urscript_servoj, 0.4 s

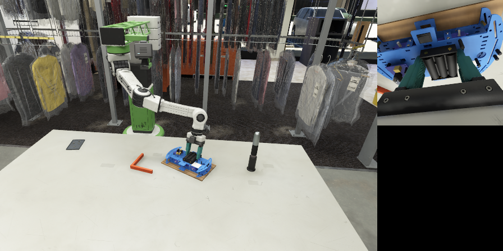R joints -30 77 -98 64 69 -85 126, 744 516 63, 23 -12 -97, 48 88 0, 61. Torso joints 392. Base. Camera 1821 567 810, -88 -6 -46, -8 100 2
servoj([-0.5242, 1.3466, -1.7178, 1.1107, 1.2092, -1.4896, 2.2021])
rq_move(91)
set_torso([0.392])
set_base([0.000, 0.000, 0.0000])

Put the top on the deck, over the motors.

servoj([-0.5219, 1.3437, -1.7192, 1.1035, 1.2065, -1.4847, 2.1942])
rq_move(133)
set_base([0.000, 0.000, -0.0003])
